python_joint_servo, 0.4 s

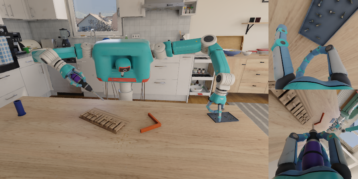R joints 65 71 -52 111 122 -59 -33, 432 -154 254, 0 74 -67, 18 66 73, 29, tips 0 -21 123, 21 0 122, 0 22 122, -22 0 122. L joints 51 101 -82 91 -68 56 83, 341 602 51, 1 -10 -100, 1 100 -10, 0, tips 0 5 111, 84 0 117, 0 -6 111, -86 0 116. Torso joints 404. Base. Camera 1140 234 535, -91 -12 -40, -13 99 -2
right.servo_j([1.137, 1.232, -0.912, 1.941, 2.125, -1.023, -0.582])
right.gripper.move(0.029)
right.move_thumb(0.000, -0.021, 0.123)
right.move_index(0.021, 0.000, 0.122)
right.move_middle(0.000, 0.022, 0.122)
right.move_ring(-0.022, 0.000, 0.122)
left.servo_j([0.886, 1.759, -1.437, 1.588, -1.190, 0.973, 1.449])
left.gripper.move(0.000)
left.move_thumb(0.000, 0.005, 0.111)
left.move_index(0.084, 0.000, 0.117)
left.move_middle(0.000, -0.006, 0.111)
left.move_ring(-0.086, 0.000, 0.116)
torso.move(0.404)
base.move(0.000, 0.000, 0.000)

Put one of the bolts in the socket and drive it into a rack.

right.servo_j([1.137, 1.233, -0.911, 1.942, 2.127, -1.024, -0.582])
right.gripper.move(0.014)
right.move_thumb(-0.002, 0.001, 0.110)
right.move_index(-0.001, -0.008, 0.110)
right.move_middle(-0.010, -0.002, 0.109)
right.move_ring(0.011, -0.007, 0.101)
left.servo_j([0.860, 1.775, -1.387, 1.694, -1.140, 0.970, 0.984])
left.move_thumb(0.000, 0.003, 0.109)
left.move_middle(0.000, -0.003, 0.109)
left.move_ring(-0.084, 0.000, 0.117)
base.move(0.000, 0.000, -0.001)
